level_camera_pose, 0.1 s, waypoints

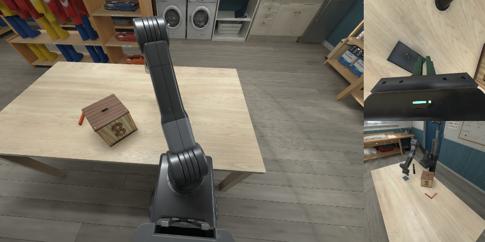R -118 668 679, 0 97 -24, -67 -18 -72, 9. Base. Camera 743, 0 81 59, 100 0 0
R470667420500597476433482428009 B500500500

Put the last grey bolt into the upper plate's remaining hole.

R475673427501600496447497415010 B500499500
